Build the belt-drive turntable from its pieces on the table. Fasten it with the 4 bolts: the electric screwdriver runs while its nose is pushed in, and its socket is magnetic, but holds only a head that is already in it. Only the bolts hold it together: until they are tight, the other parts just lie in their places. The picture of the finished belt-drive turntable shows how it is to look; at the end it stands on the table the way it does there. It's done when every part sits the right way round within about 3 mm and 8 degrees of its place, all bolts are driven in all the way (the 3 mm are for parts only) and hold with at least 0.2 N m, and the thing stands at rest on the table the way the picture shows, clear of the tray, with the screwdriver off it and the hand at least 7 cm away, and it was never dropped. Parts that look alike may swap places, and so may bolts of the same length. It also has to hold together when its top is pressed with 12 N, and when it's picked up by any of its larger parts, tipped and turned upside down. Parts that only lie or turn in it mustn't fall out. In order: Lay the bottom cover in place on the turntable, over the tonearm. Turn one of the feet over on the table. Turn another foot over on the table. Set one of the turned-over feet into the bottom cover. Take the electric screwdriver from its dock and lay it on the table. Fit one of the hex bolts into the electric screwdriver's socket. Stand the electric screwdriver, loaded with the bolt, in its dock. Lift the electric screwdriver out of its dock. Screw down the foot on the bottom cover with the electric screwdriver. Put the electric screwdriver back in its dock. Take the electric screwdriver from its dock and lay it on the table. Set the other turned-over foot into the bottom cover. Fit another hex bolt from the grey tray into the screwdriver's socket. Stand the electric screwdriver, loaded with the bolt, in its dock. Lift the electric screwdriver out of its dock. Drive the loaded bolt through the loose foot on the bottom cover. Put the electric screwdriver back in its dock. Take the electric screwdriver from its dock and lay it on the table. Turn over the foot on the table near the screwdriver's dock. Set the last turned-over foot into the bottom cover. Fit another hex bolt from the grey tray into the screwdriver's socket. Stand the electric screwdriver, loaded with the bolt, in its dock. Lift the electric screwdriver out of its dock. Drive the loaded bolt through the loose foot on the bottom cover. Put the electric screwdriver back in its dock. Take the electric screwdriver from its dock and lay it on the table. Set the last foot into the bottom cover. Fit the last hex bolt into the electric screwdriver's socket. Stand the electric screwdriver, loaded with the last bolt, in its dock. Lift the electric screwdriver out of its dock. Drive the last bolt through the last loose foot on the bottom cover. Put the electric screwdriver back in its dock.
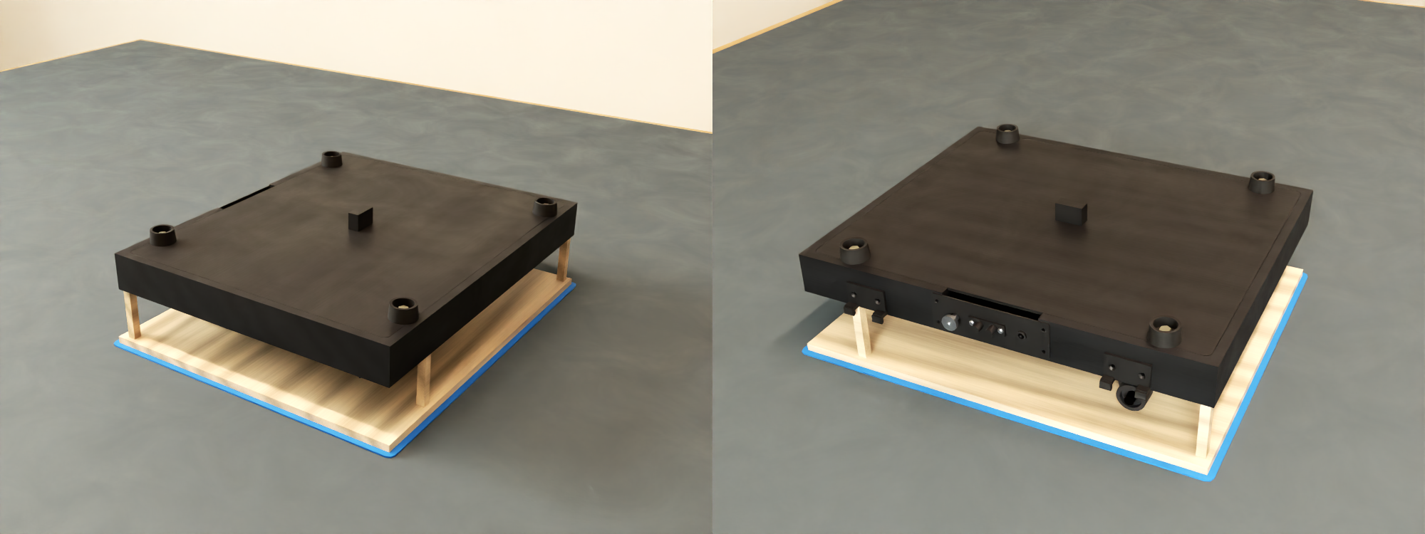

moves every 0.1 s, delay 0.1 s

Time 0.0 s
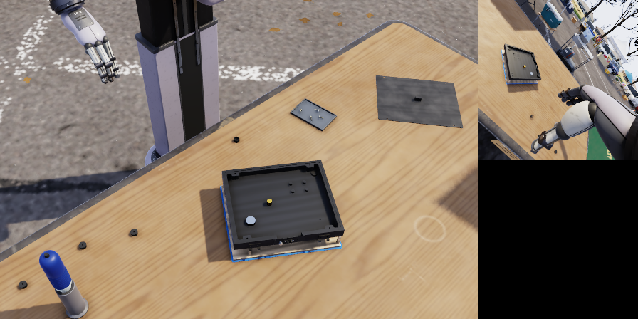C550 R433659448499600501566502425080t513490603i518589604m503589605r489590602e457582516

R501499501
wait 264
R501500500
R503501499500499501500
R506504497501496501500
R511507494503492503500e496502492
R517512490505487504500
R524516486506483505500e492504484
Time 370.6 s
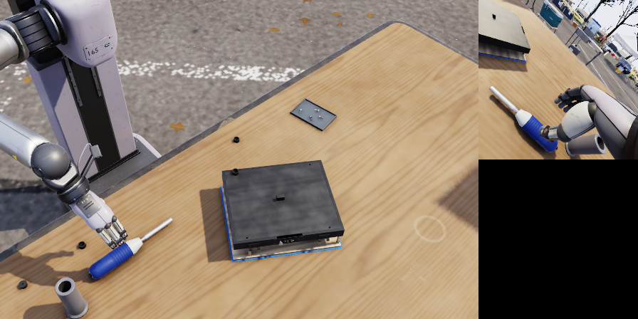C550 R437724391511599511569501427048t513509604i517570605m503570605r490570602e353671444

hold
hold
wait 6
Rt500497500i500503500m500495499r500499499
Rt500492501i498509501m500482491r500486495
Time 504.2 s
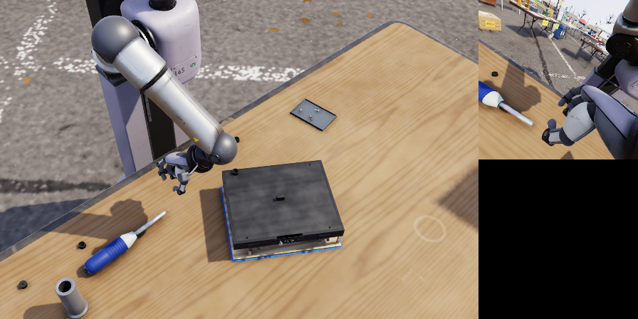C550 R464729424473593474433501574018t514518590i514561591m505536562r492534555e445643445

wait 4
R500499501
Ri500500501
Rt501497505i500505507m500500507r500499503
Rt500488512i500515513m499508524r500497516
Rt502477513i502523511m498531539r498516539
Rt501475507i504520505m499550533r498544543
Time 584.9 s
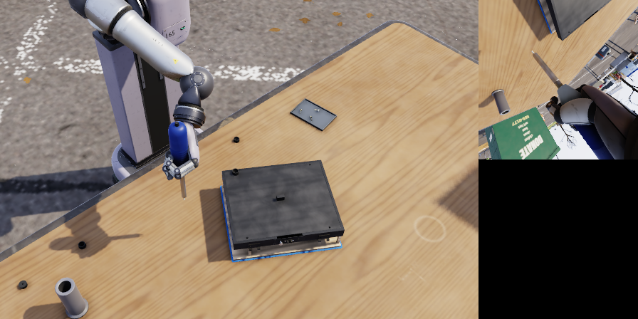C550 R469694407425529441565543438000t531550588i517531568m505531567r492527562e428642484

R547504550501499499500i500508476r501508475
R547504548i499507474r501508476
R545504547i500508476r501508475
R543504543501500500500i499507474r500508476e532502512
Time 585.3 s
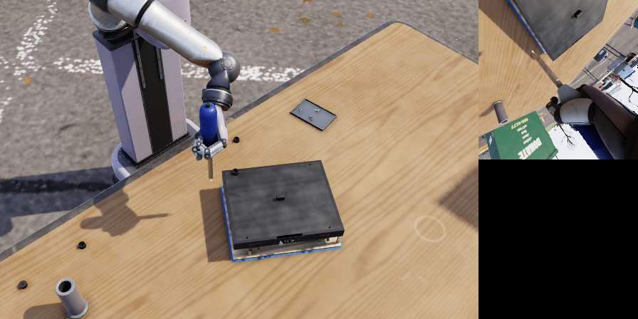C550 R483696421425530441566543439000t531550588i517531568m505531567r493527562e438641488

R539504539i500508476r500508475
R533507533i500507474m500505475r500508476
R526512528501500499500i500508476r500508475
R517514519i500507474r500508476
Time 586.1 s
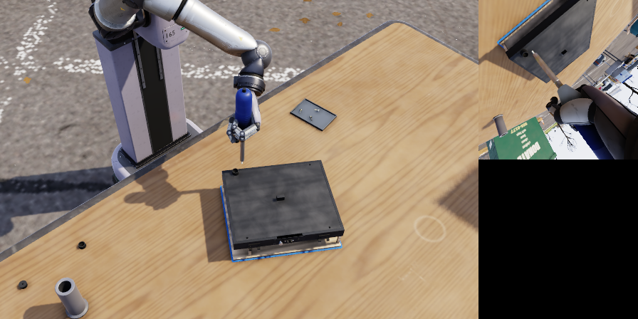C550 R498702436425530441566544439000t531550588i517531568m504531567r492527562e450643492

Ri500508476r500508475
Ri500507474r500508476
Ri500508476
Ri500507474
Ri500508476r501508475
Ri500507474r501508476
Ri500508476r501508475
Ri499507474r500508476
Ri500508476r500508475
Ri499507474r500508476
Ri500508476r500508475
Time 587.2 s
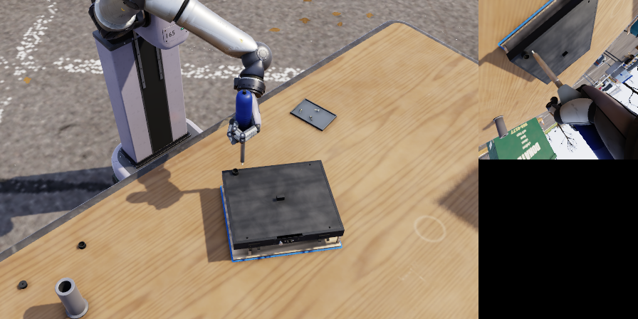C550 R498703436425530441566544439000t531550588i517531568m504531567r492527562e450644492

Ri500507474r500508476
Ri500508476r500508475
Ri500507474r500508476
Ri500508476r500508475
Ri499507474r500508476
Ri500508476
Ri499507474
Ri500508476r501508475
Ri500507474r501508476
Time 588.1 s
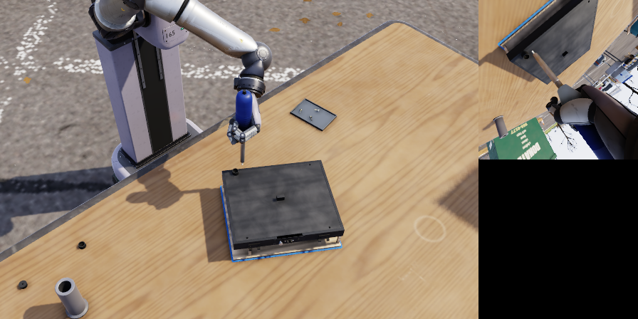C550 R498703436425530441566544439000t531550588i517531568m504531567r492526562e450644492

Ri500508476r501508475
Ri500507474r500508476
Ri500508476r500508475
Ri499507474r500508476
Ri500508476r500508475
Ri499507474m501505475r500508476
Ri500508476r500508475
Ri500507474r500508476
Ri500508476
Ri500507474
Ri500508476r501508475
Ri500507474r501508476
Ri500508476r501508475
Ri499507474r500508476
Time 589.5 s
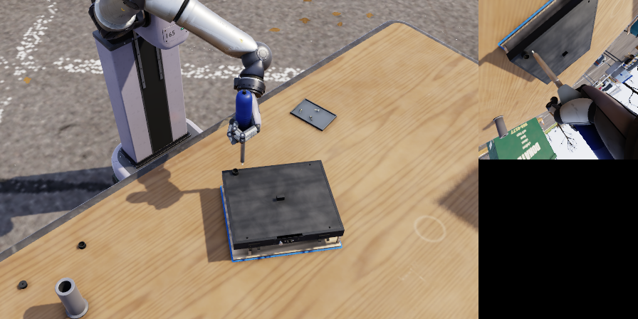C550 R498703436425530441566544439000t531550588i517531568m505531567r493526562e450644492

Ri500508476r500508475
Ri499507474r500508476
Ri500508476r500508475
Ri500507474r500508476
Ri500508476r500508475
Ri500507474r500508476
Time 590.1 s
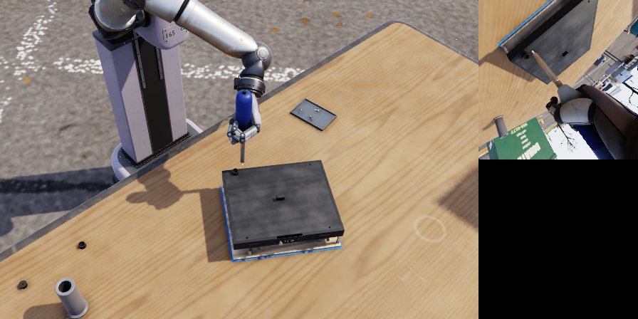C550 R498703436425530441566544439000t531550588i517531568m505531567r492526562e450644492

Ri500508476r500508475
Ri499507474r500508476
Ri500508476
Ri499507474
Rt498511494i500508476r501508475
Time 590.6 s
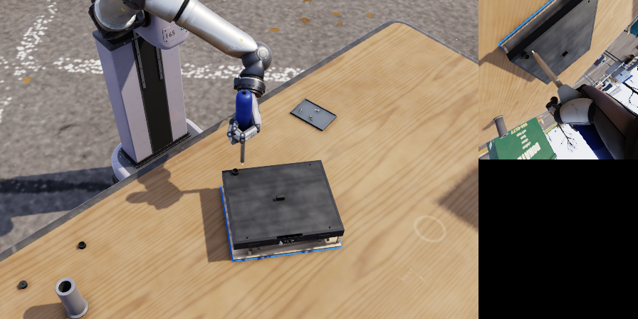C550 R498703436425530441566544439000t531550588i517531568m505531567r492526562e450644492

Ri500507474r501508476
Ri500508476r501508475
Ri500507474r500508476
Ri500508476r500508475
Ri499507474r500508476
Ri500508476r500508475
Ri499507474r500508476
Ri500508476r500508475
Ri500507474r500508476
Ri500508476r500508475
Ri499507474r500508476
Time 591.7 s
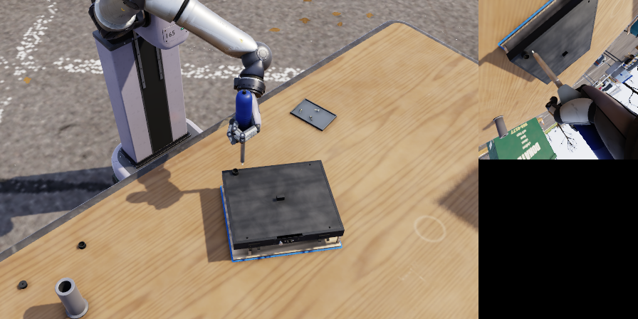C550 R498703436425530441566544439000t532550588i517531568m505531567r492526562e450644492

Ri500508476r500508475
Ri499507474r500508476
Ri500508476
Rt497512493i500507474
Ri500508476
Ri500507474
Ri500508476r501508475
Ri499507474r501508476
Ri500508476r501508475
Rt496511493i499507474r500508476
Ri500508476r500508475
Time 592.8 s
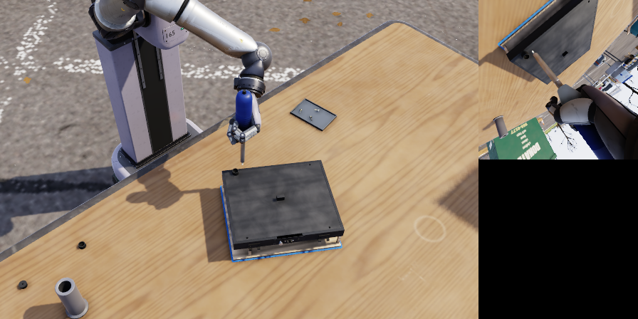C550 R498703436425530441566544439000t531550587i517531568m505531567r492526562e450644492

Ri499507474r500508476
Rt497511494i500508476r500508475
Ri500507474r500508476
Ri500508476r500508475
Ri500507474r500508476
Rt497511494i500508476
Ri500507474
Ri500508476m500505475r501508475
Ri499507474r501508476
Ri500508476r501508475
Ri499507474r500508476
Ri500508476r500508475
Ri500507474m501505475r500508476
Ri500508476r500508475
Ri500507474r500508476
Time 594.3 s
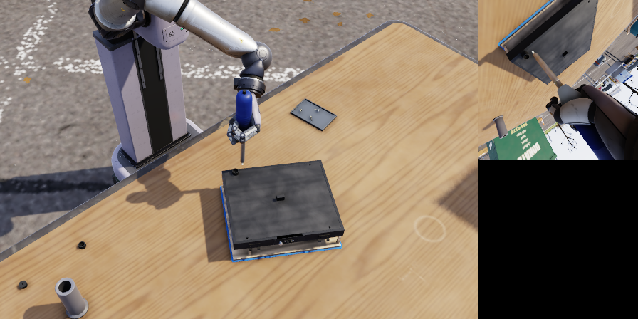C550 R498703436425530441566544439000t531550588i517531568m504531567r492526562e450644492

Ri500508476
Ri500507474
Ri500508476
Ri499507474
Ri500508476r501508475
Ri500507474r501508476
Ri500508476r501508475
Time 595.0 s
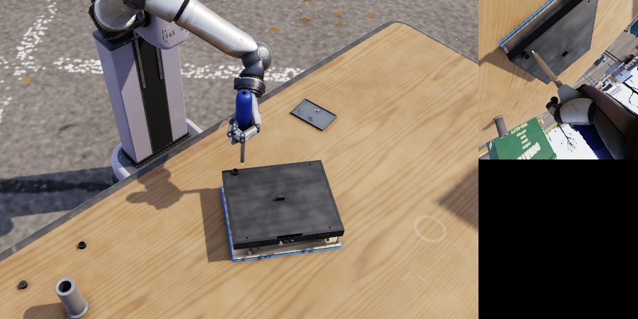C550 R498703436425530441566544439000t531550588i517531568m504531567r493526562e450644492

Ri500507474r500508476
Rt498511494i500508476r500508475
Ri499507474r500508476
Ri500508476r500508475
Ri499507474r500508476
Ri500508476
Ri500507474
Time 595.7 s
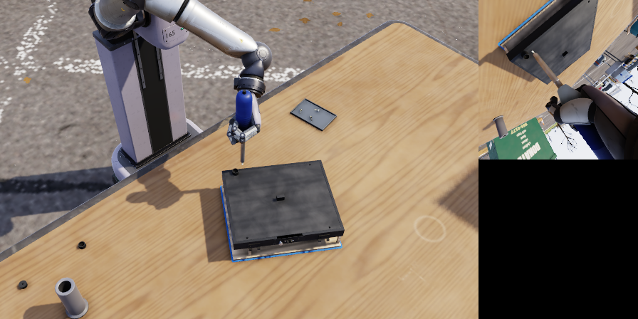C550 R498703436425530441566544439000t532550588i517531568m504531567r492526562e450644492

Ri500508476
Ri500507474
Ri500508476
Ri499507474r501508475
Ri500508476m501505475r501508476
Rt497511494i500507474r501508475
Ri500508476r500508476
Ri499507474r500508475
Ri500508476r500508476
Ri499507474r500508475
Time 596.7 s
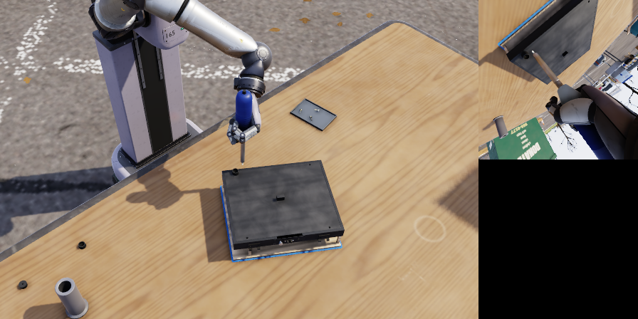C550 R498703436425530441566544439000t532550588i517531568m505531567r492526562e450644492

Ri500508476r500508476
Ri500507474
Ri500508476
Ri500507474
Rt496511494i500508476
Ri500507474
Ri500508476
Ri499507474
Ri500508476
Ri499507474
Ri500508476
Ri500507474
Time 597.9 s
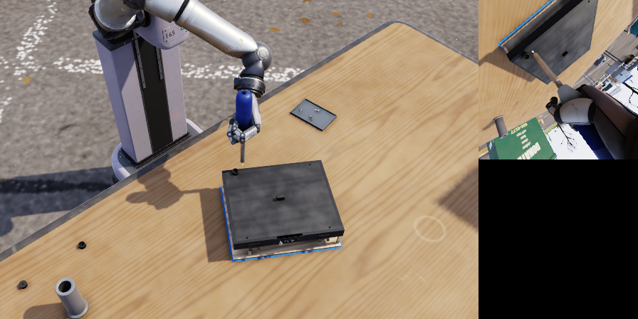C550 R498703436425530441566544439000t531550588i517531567m505531567r493526562e450644492

Ri500508476r501508476
Ri500507474
Ri500508476
Ri500507474
Rt497511493i500508476r500508475
Ri499507474r500508476
Ri500508476
Ri500507474
Ri500508476
Ri500507474r500508475
Ri500508476r500508476
Ri499507474
Ri500508476
Ri500507474
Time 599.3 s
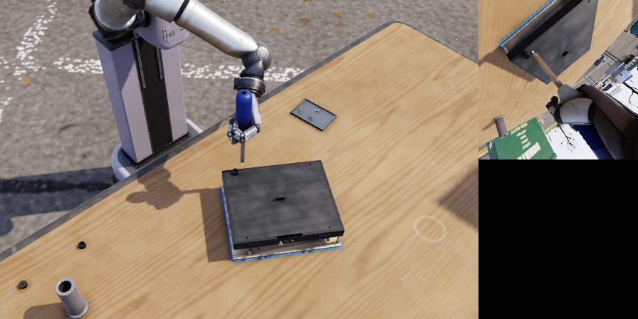C550 R498703436425530441566544439000t531550587i517531567m505531567r492526562e450644492

Ri500508476 B500499500
Rt498511495i500507474r501508475 B499493500
Ri500508476 B498485500
Ri499507474 B497484500
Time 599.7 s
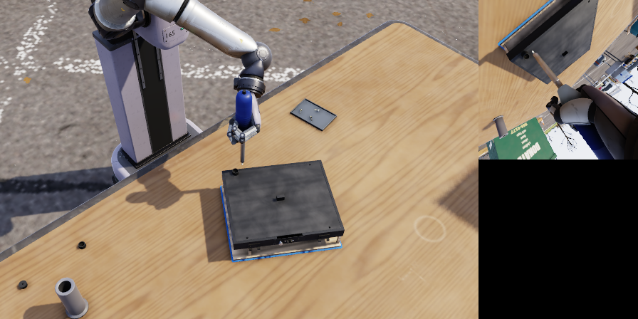C550 R497703435425530441566544439000t532550588i517531567m505531567r492526562e448644491

Ri500508476r500508476
R500498502i499507474
Rt497512493i500508476r500508475
Ri500507474r500508476
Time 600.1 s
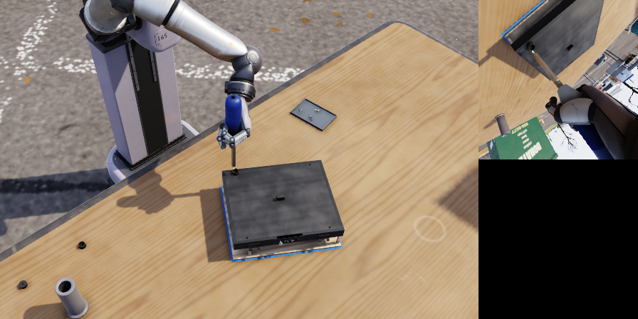C550 R493703433425530441566544439000t532549589i517531567m505531567r492526562e446644490

Ri500508476
Ri500507474
Rt497512493i500508476
Ri500507474
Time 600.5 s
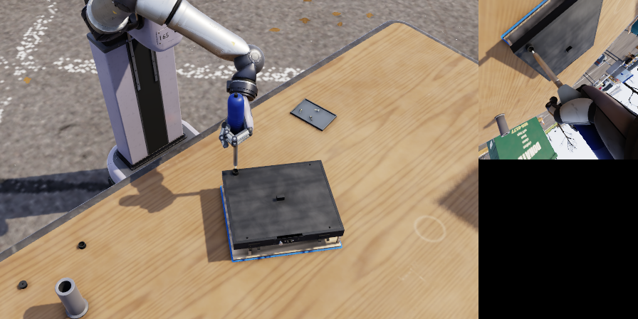C550 R493703433425530441566544439000t532550589i517531567m505531567r492526562e446644490

Ri500508476
Ri499507475
Rt497512493i500508476
Ri499507474
Ri500508476
Ri500507474
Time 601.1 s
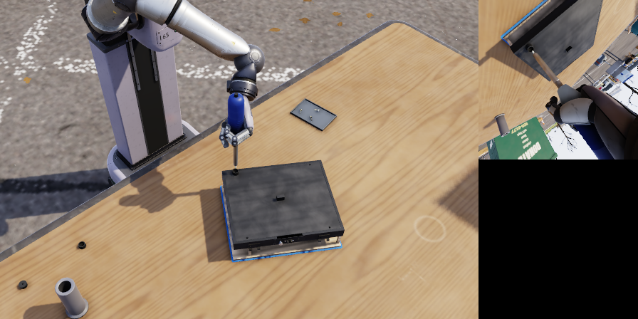C550 R493703433425530441566544439000t532550588i517531567m505531567r492526562e446644490

Ri500508476
Ri500507474
Ri500508476r501508476
Ri500507475
R500499502i500508476
R500502502t496512493i499507474
R500504502i500508476r500508475e500506500
Ri499507475r500508476
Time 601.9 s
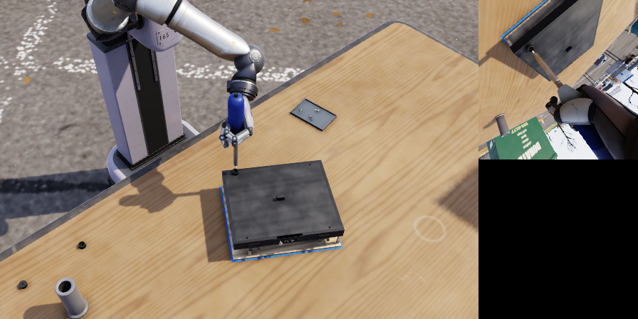C550 R493703433425530441566544439000t532550588i517531567m505531567r493526562e446644489

Ri500508476
Ri500507474r500508475
Ri500508476r500508476
Ri500507475
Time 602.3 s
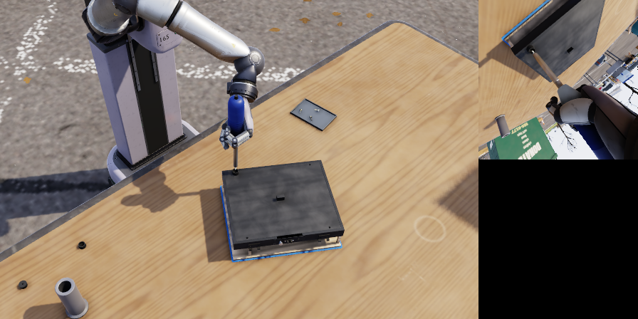C550 R493704433425530441566544439000t532550588i517531567m505531567r492526562e446645490

Ri500508476
Ri500507474m500505475
Ri500508476
Ri499507475
Ri500508476
Ri500507474
Ri500508476m501505475
Ri500507474r501508476
Ri500508476
Ri500507475
Rt497511493i500508476
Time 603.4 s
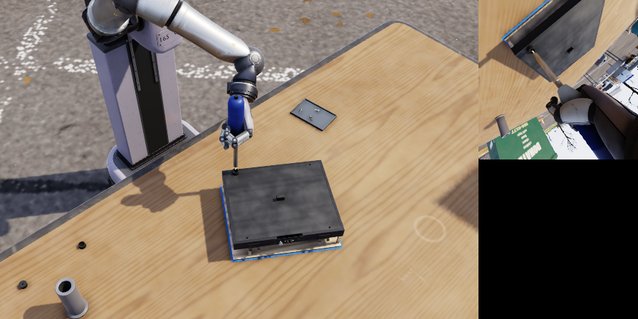C550 R493704433425530441566544439000t531550588i517531567m504531567r493526562e446645490

Ri500507474
Ri500508476
Ri500507475
Ri500508476r500508476
Ri499507474r500508475
Rt497510495i500508476m501505475r500508476
Ri500507475
Ri500508476r500508475
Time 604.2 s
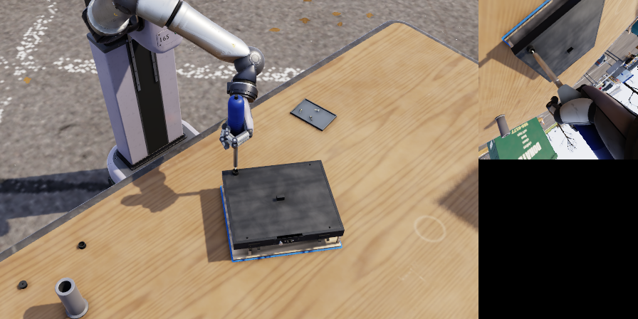C550 R493704433425530441566544439000t531550587i517531567m504531567r492526562e446645490

Ri500507474r500508476
Ri500508476
Ri500507475
Ri500508476
Ri499507475
Ri500508476
Ri500507474
Ri500508476r501508476
Ri500507475
Rt498511494i500508476
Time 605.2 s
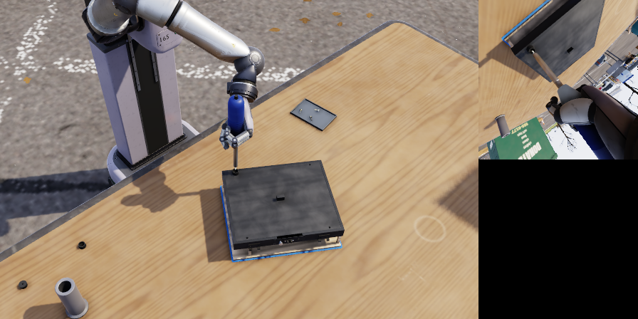C550 R493704433425530441566544439000t532550588i517531567m504531567r493526562e446645490

Ri500507474
Ri500508476
Ri500507475
Ri500508476
Ri499507475
Ri500508476r500508476
Ri499507475
Ri500508476r500508475
Ri500507475r500508476
Ri500508476
Rt496511494i500507475
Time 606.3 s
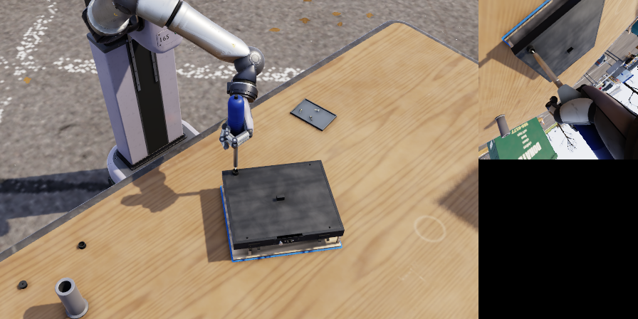C550 R493704433425530441566544439000t532550588i517531567m505530567r492526562e446645490

Ri500508476
Ri500507475
Ri500508476
Ri500507475
Ri500508476
Ri499507475
Ri500508476
Ri500507475
Ri500508476
Ri500507475
Ri500508476
Ri500507475
Ri500508476
Ri500507475
Ri500508476
Ri499507475
Ri500508476
Ri500507475
Ri500508476
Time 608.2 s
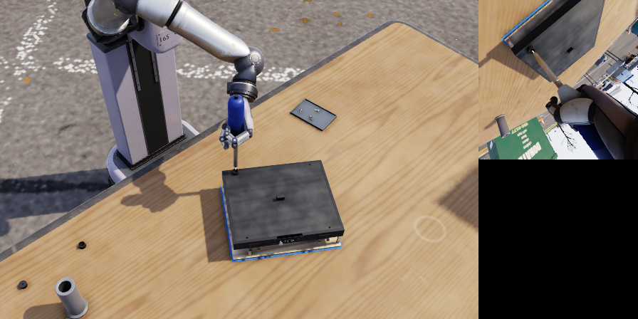C550 R493704433425530441566544439000t532550588i517531567m505530567r492526562e446645490

Ri500507475
Ri500508476
Ri500507475
Ri500508476
Ri500507475
Ri500508476r501508476
Ri500507475
Ri500508476
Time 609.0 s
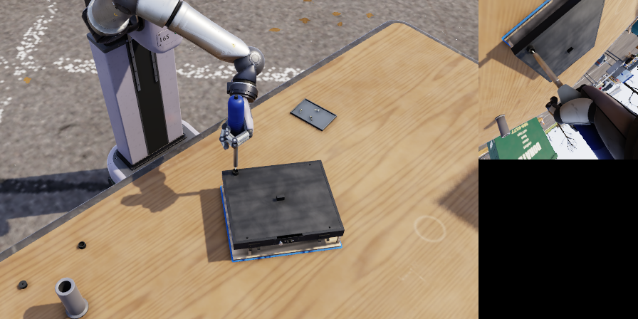C550 R493704433425530441566544439000t532550588i517531567m505530567r493526562e446645490

Ri499507475
Ri500508476
Ri500507475
Ri500508476
Ri500507475r500508476
Ri500508476r500508475
Rt497511494i500507475r500508476
Ri500508476
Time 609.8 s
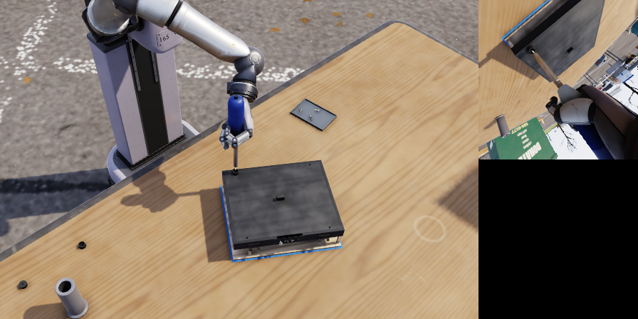C550 R493704433425530441566544439000t532550588i517531567m505530567r492526562e446645490

Ri499507475
Ri500508476
Ri500507475
Ri500508476
Ri500507475
Ri500508476
Ri500507475
Ri500508476
Ri500507475
Ri500508476
Ri500507475
Ri500508476 B501499500
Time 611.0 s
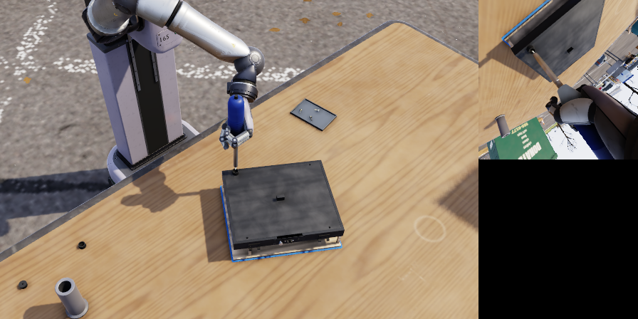C550 R493704433425530441566544439000t532550588i517531567m505530566r492526562e446645490

Ri499507475
Ri500508476
Ri500507475
Ri500508476
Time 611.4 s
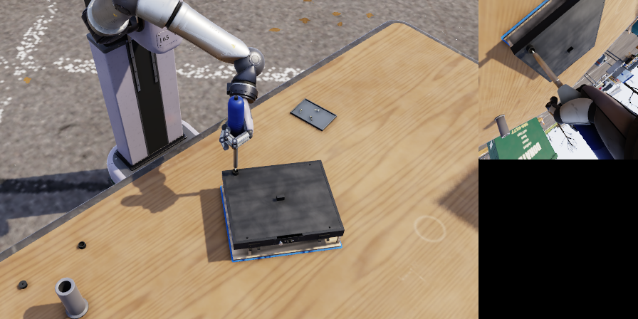C550 R493704433425530441566544439000t532550588i517531567m505530566r492526562e446645489

Ri500507475
Ri500508476
Ri500507475
Ri500508476
Ri500507475
Ri500508476
Ri500507475
Ri500508476
Ri500507475
Ri500508476
Ri500507475
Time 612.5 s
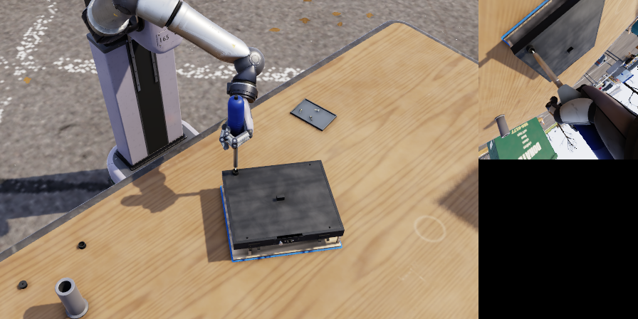C550 R493704433425530441566544439000t532550588i517531567m505530566r492526562e446645489

Ri500508476
Ri499507475
Ri500508476
R500499502i500507475
R500501502i500508476
R500504502i500507475e500506500
R500507501i500508476
R500509501i500507475e499512500
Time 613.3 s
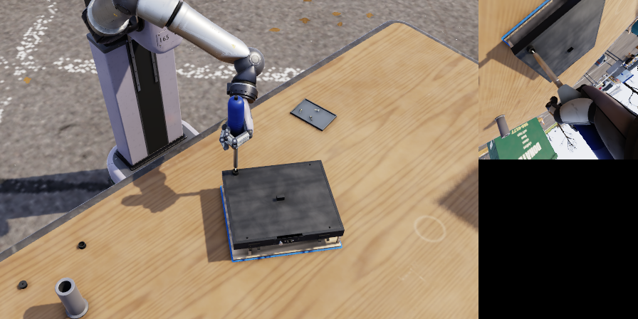C550 R493705433425530441566544439000t532550588i517531567m505530566r492526562e446646489

R500509501i500508476
R500507502i500507475
R500496502i500508476
Ri500507475
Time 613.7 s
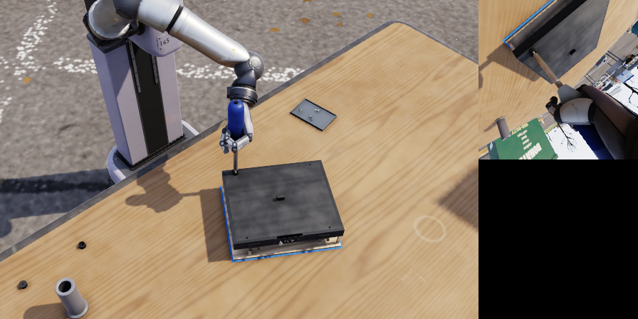C550 R493708433425530441566543439000t532550588i517531567m505530566r492526562e446648489

Ri500508476
Ri500507475
Ri500508476
Ri500507475
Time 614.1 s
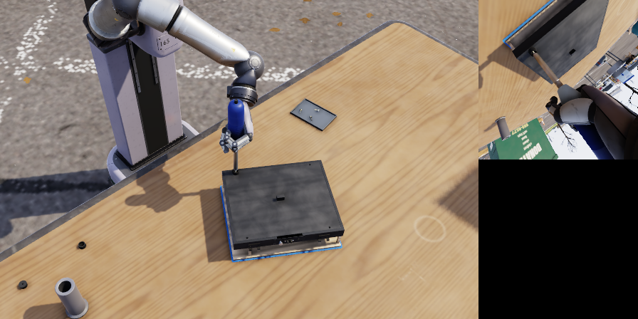C550 R493707433425530441566544439000t532550588i517531567m505530566r492526562e445648490

R500498501i500508476
Ri500507475
Ri500508476
Ri500507475
Ri500508476
Ri499507475
Ri500508476
Ri500507475
Ri500508476
Ri500507475
Ri500508476
Ri500507475
Ri500508476r501508476
Ri500507475
Ri500508476
Ri500507475
Ri500508476
Ri500507475
Ri500508476
Ri500507475r500508476
Ri500508476
Ri500507475
Ri500508476
Ri500507475
Ri500508476
Rt497512493i499507475
Ri500508476
Ri500507475
Ri500508476
Ri500507475
Ri500508476
Ri500507475
Ri500508476
Ri500507475
Ri500508476
Ri500507475
Ri500508476
Ri500507475
Rt496511494i500508476
Ri500507475
Rt495511494i500508476
Rt497511494i500507475
Ri500508476
Ri500507475
Ri500508476
Ri500507475
Ri500508476
Ri500507475
Ri500508476
Ri500507475
Ri500508476
Ri500507475
Ri500508476
Ri499507475
Ri500508476
Ri500507475
Ri500508476
Ri500507475
Ri500508476
Ri500507475
Ri500508476
Ri500507475
Ri500508476
Ri500507475
Ri500508476
Ri500507475
Ri500508476
Ri500507475
Ri500508476
Ri500507475
R500500502i500508476
R500503502i500507475
R500505502i500508476e500507500
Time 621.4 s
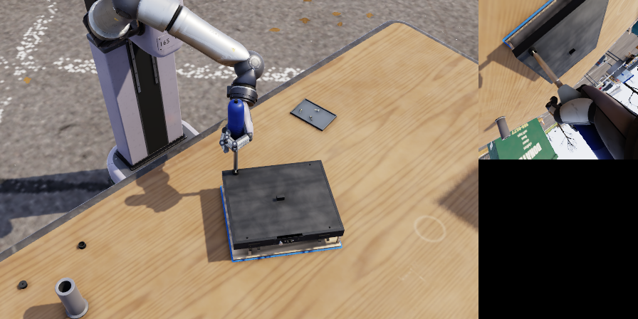C550 R493707433425530441566544439000t532550588i517531567m505530566r492526562e446648490

R500504501i500507475
R500498501i500508476e500499500
Ri500507475
Ri500508476
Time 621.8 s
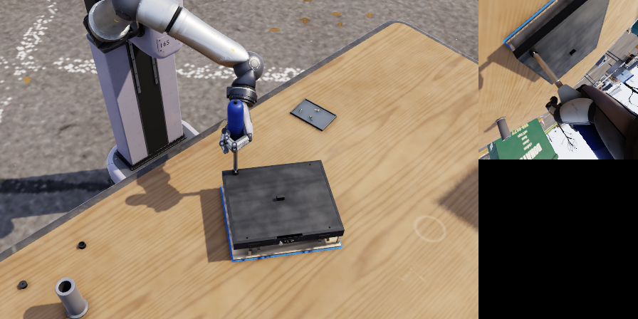C550 R493708433425531441566544439000t532550588i517531567m505530566r492526562e445649490

Ri500507475
Ri500508476
Ri500507475
Ri500508476
Ri500507475
Ri500508476
Ri500507475
Ri500508476
Ri500507475
Ri500508476
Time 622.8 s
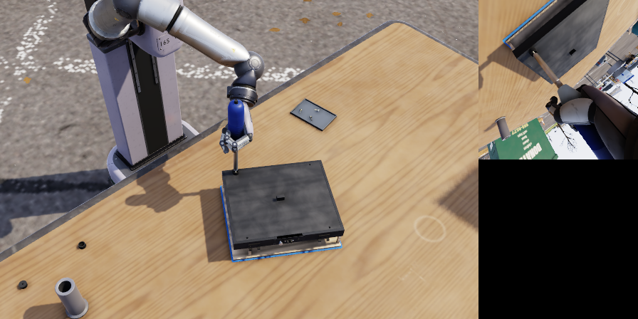C550 R493707433425530441566544439000t532550587i517531567m505530566r492526562e446648490

Ri500507475
Ri500508476
Ri500507475
Ri500508476r501508476
Ri500507475
Ri500508476
Ri500507475
Ri500508476
Ri500507475
Rt495511494i500508476
Rt496511494i500507475
Ri500508476
Ri500507475r500508476
Ri500508476
Ri500507475
Ri500508476
Ri500507475
Rt497511493i500508476
Ri500507475
Ri500508476
Ri500507475
Ri500508476
Ri500507475
Ri500508476
Ri500507475
Ri500508476
Ri500507475
Ri500508476
Ri500507475
Ri500508476
Ri500507475
Ri500508476
Ri500507475
Ri500508476
Ri500507475
Rt498510495i500508476
Ri500507475
Rt496511495i500508476
Rt497511494i500507475
Ri500508476
Ri500507475
Ri500508476
Ri499507475
Ri500508476
Ri500507475
Ri500508476
Ri500508475
Ri500508476
Ri500508475
Ri500508476
Ri500508475
Rt496511494i500508476
Ri500508475
Ri500508476
Ri500508475
Ri500508476
Ri500508475
Ri500508476
Ri500508475
Ri500508476
Ri500508475
Ri500508476
Ri500508475
Ri500508476
Ri500508475
Ri500508476
Ri500508475
Ri500508476
Ri500508475
Ri500508476r501508476
Ri500508475
Ri500508476
Ri500508475
Ri500508476
Ri500508475
Ri500508476
Ri500508475
Ri500508476
Ri500508475r500508476
Ri500508476
Ri500507475
Ri500508476
Ri500508475
Ri500508476
Ri500508475
Ri500508476
Ri500508475
Ri500508476
Ri500508475
Ri500508476
Ri500508475
Ri500508476
Ri500508475
Ri500508476
Ri500508475
Ri500508476
R500500502i500507475
R500502502i500508476
R500504502i500508475e500506500
R500498501i500508476e500500500
Ri500508475
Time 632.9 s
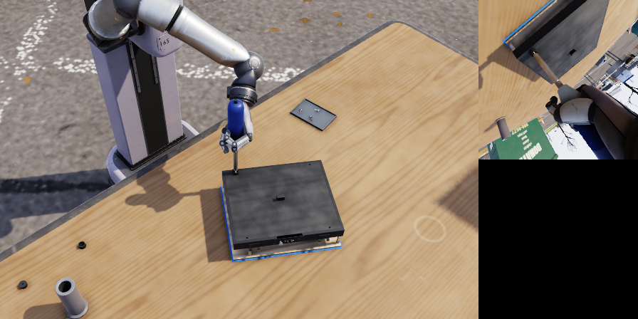C550 R493708433425531441566543439000t532550588i517531567m504530566r492526562e446649490

Ri500508476
Ri500508475
Ri500508476
Ri500508475
Ri500508476
Ri500508475
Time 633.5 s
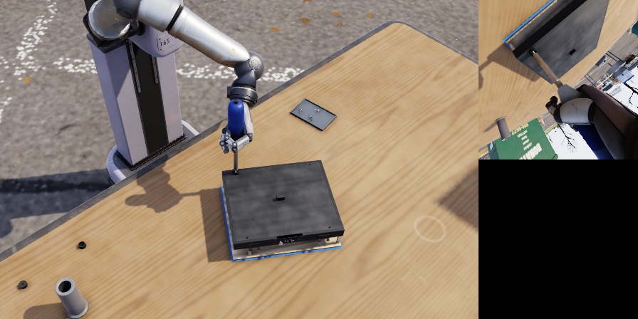C550 R493708433425530441566544439000t532550588i517531567m504530566r492526562e446648490

Ri500508476
Ri500508475
Ri500508476
Ri500508475
Ri500508476
Ri500508475
Ri500508476r501508476
Ri500508475
Ri500508476
Ri500508475
Ri500508476
Ri500508475
Ri500508476
Ri500508475
Ri500508476
Ri500508475
Ri500508476
Ri500508475
Ri500508476
Ri500508475
Ri500508476
Ri500508475r500508476
Ri500508476
Ri500508475
Ri500508476
Ri500508475
Ri500508476
Ri500508475
Ri500508476
Ri500508475
Ri500508476
Ri500508475
Ri500508476
Ri500508475
Ri500508476
Ri500508475
Ri500508476
Ri500508475
Ri500508476
Ri500508475
Ri500508476r501508476
Ri500508475
Ri500508476
Ri500507475
Ri500508476
Ri500508475
Ri500508476
Ri500508475
Ri500508476
Ri500508475
Ri500508476
Ri500508475
Ri500508476
Ri500508475
Ri500508476
Ri500508475r500508476
Ri500508476
Ri500508475
Ri500508476
Ri500508475
Ri500508476
Rt497511494i500508475
Ri500508476
Ri500508475
Ri500508476
Ri500508475
Ri500508476
Ri500508475
Ri500508476
Ri500508475
Ri501508476
R499498501t496511494i500508475
R498498501i500508476
R498499501i500508475
R499500501i500508476
